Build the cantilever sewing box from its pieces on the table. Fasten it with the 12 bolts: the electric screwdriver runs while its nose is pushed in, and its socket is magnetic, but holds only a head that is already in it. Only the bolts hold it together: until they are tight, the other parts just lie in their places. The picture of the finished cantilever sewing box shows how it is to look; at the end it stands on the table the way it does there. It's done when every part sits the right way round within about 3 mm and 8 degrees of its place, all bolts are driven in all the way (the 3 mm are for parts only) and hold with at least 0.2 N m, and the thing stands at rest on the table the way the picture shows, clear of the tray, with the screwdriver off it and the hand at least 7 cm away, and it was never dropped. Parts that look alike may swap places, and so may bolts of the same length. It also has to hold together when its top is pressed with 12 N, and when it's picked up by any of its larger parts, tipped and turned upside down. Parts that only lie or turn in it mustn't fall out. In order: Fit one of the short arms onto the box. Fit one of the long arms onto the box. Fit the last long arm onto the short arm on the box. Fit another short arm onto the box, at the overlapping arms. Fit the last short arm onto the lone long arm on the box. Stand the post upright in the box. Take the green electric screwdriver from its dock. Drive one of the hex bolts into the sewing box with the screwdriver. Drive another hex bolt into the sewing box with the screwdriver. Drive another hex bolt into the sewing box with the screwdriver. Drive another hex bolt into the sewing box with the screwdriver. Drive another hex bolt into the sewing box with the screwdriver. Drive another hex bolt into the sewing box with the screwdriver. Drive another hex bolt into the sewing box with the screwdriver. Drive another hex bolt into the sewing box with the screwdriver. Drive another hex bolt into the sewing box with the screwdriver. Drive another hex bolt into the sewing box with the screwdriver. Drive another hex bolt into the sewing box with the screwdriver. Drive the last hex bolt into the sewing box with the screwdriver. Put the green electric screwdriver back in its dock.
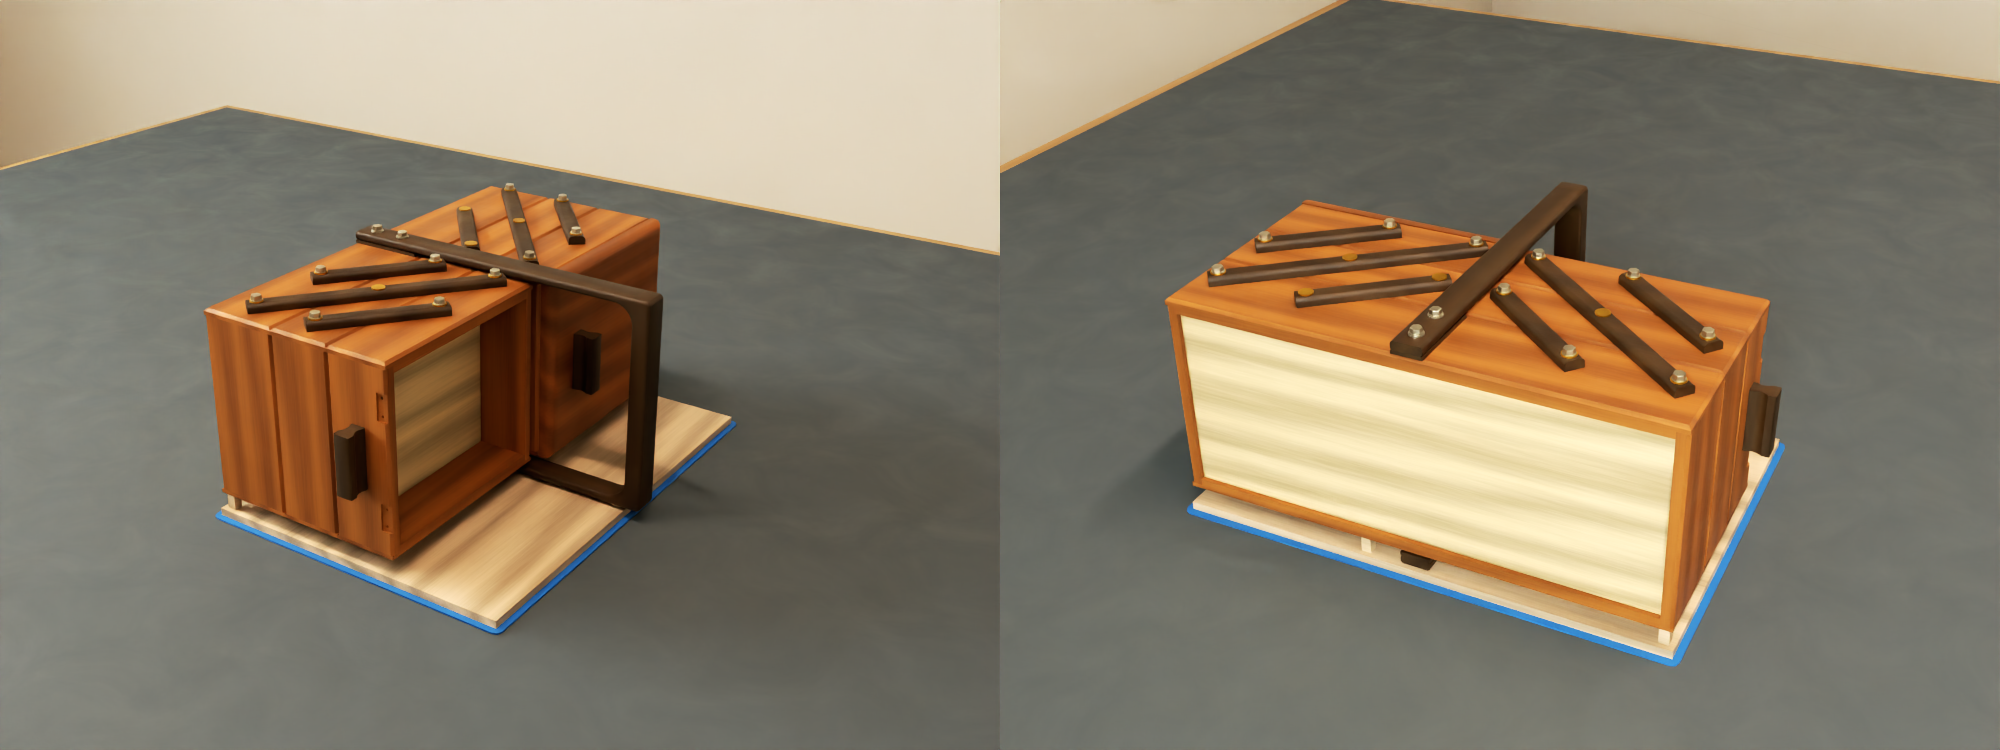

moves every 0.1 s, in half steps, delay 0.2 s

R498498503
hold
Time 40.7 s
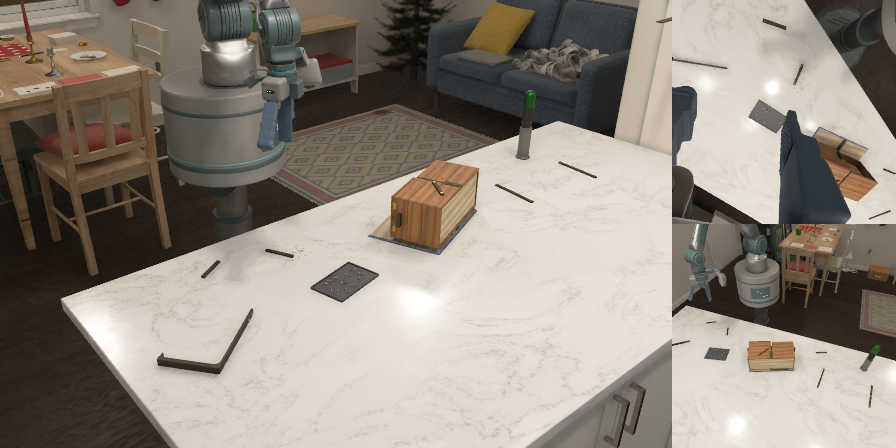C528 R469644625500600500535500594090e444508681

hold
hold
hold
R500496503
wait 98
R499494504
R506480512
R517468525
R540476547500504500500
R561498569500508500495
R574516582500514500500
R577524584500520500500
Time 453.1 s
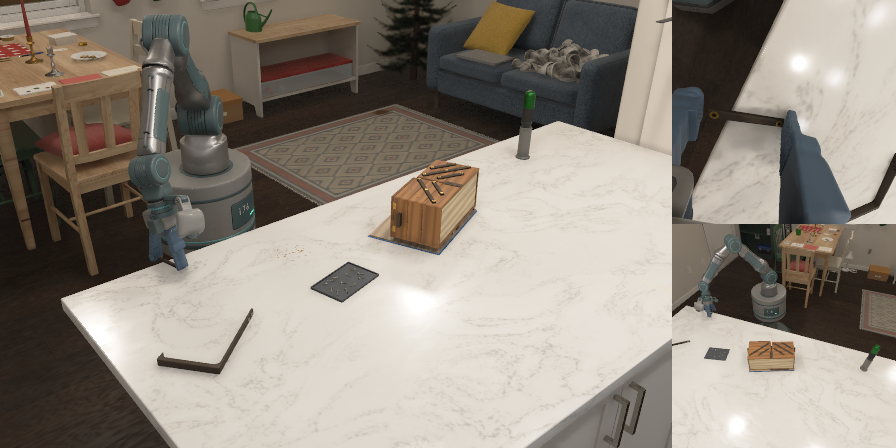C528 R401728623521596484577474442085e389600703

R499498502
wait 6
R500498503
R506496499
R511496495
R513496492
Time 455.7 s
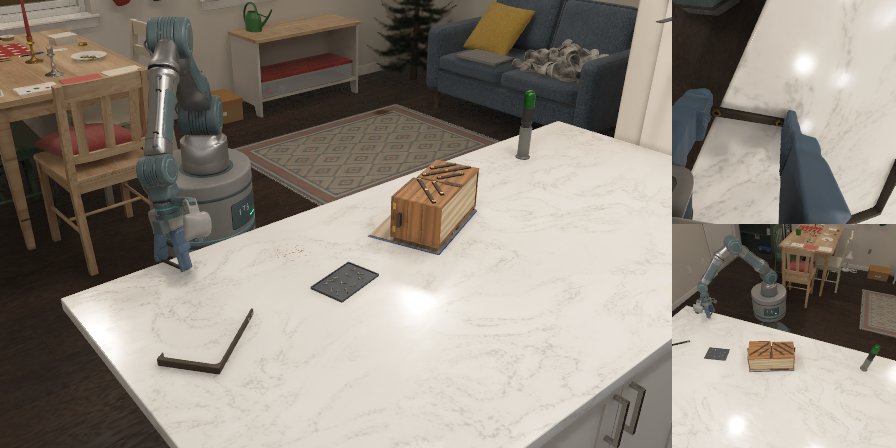C528 R403727621517598487578478441079e391602701

hold
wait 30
R499494502
R505480504
R514464508500496500500
R539450518500488500500
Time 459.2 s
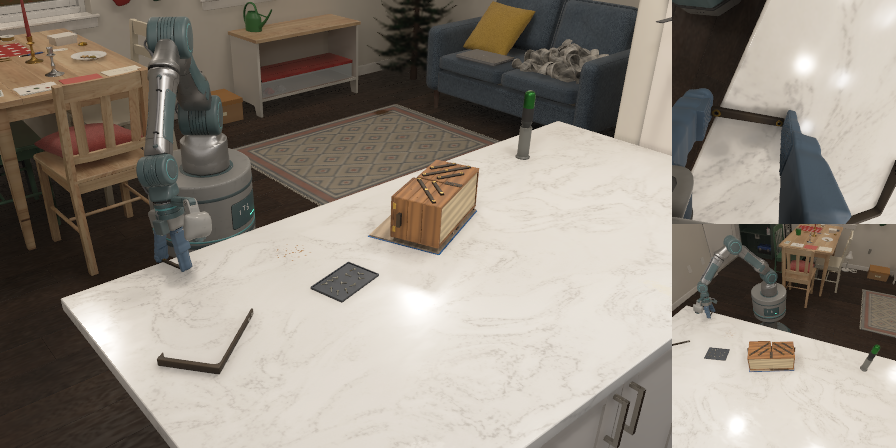C528 R403727621517598487578479441078e392601702

R563448529500480500500
R579452538500468500500
R586460545502456501500
R590462546502450501500
R595462550503448500500
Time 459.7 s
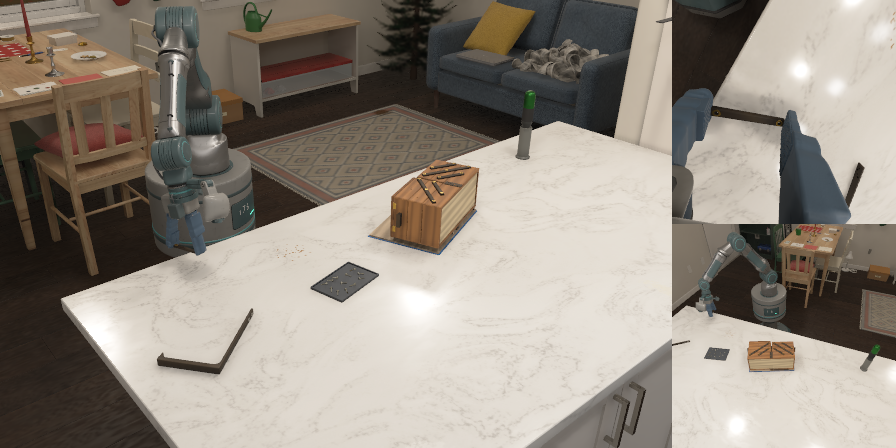C528 R417716627518598490587479456078e398595710

R594466551501448498500
R591468552501448498500
R585470553500448500500
R584472554500446500500
R583472553501446498500
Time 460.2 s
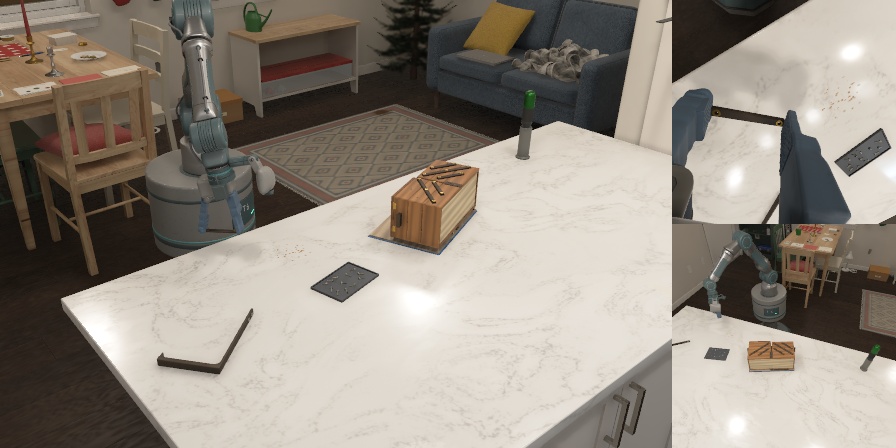C528 R440708639519598499598481499078e407592717

R582470550501448498500
R579472548500448500500
R579474548500448500500
R579474548500448500500
R577472547500448500500
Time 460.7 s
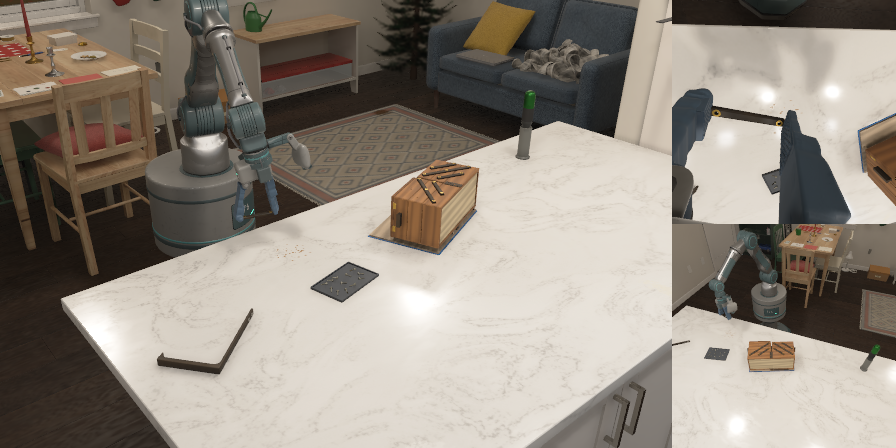C528 R461701652517598507588482543078e415591722

R575474547500448500500
R575476547500450500500
R574478542500458500500
R570478534501470498500
R558480525501482498500
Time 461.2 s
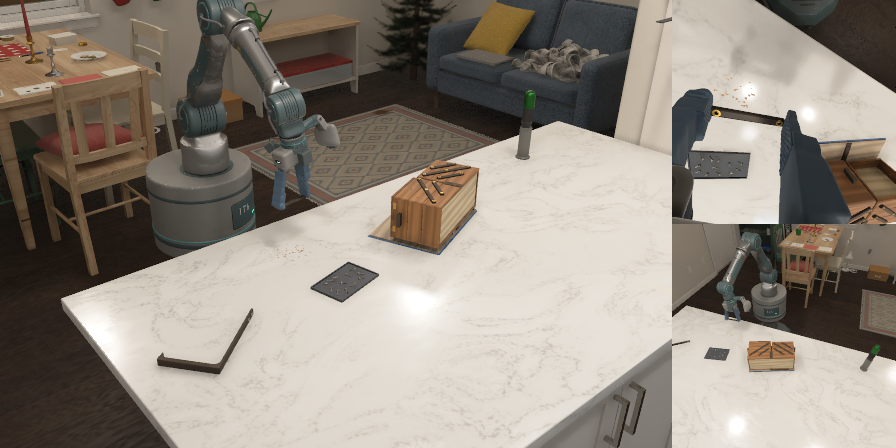C528 R481695663511598513561483578078e424592725

R545484520501492498500
R525490513
R510494507
hold
hold
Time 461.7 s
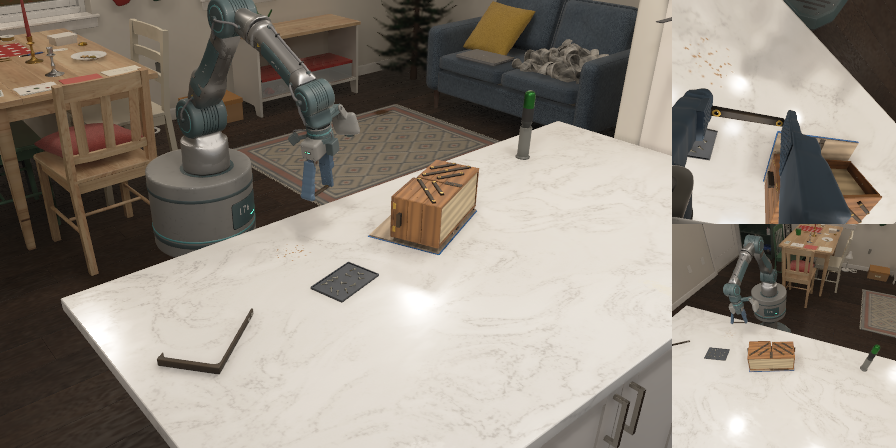C528 R492692668510598515551482584078e428593725

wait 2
B501499500
B509494500
B522485500
B534477500
B541473500
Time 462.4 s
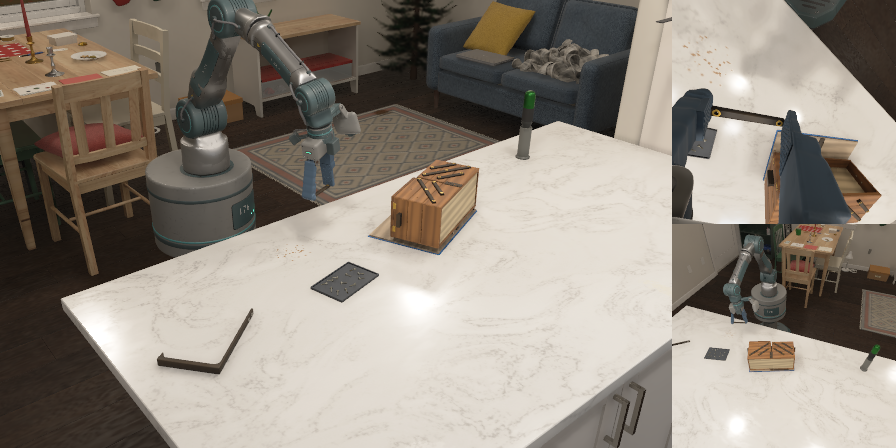C528 R493692666510598515551482584078e431593722

B540474500
B531479500
B517488500
hold
hold
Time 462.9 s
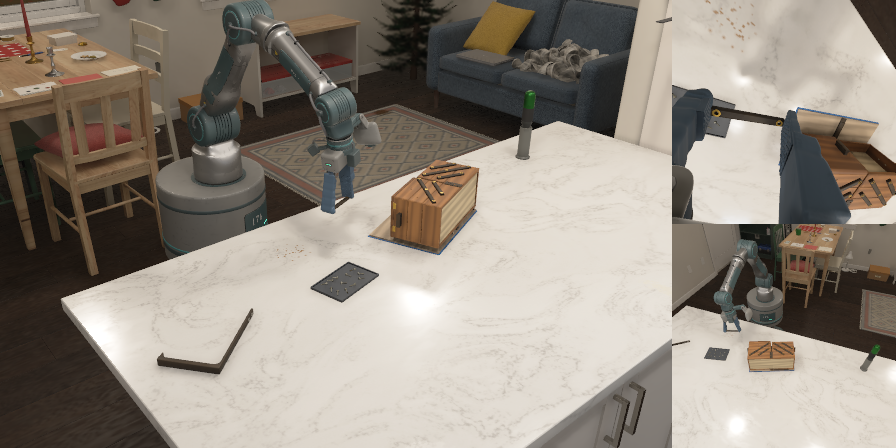C528 R506693648510598516551481584078e442593706

hold
hold
hold
hold
hold
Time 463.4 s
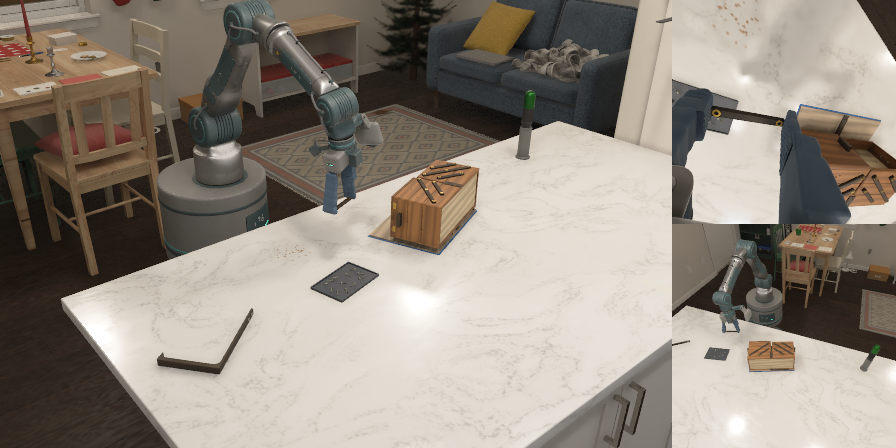C528 R506692648510598515551482584078e442593705

hold
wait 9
R505496506
R519490511500496500500
R537486520500490500500
R550484529500478500500
